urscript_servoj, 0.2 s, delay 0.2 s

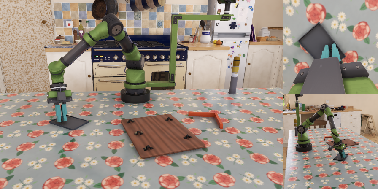R joints 23 47 -46 103 -92 -68 67, 312 -339 22, 35 9 -93, 45 -89 8, 12. Camera 1259 -83 433, -95 9 -31, 9 100 1
servoj([0.3955, 0.8286, -0.8016, 1.7941, -1.6137, -1.1843, 1.1608])
rq_move(222)

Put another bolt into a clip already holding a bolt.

servoj([0.6532, 0.8426, -0.6267, 1.7605, -1.4404, -1.3977, 1.0700])
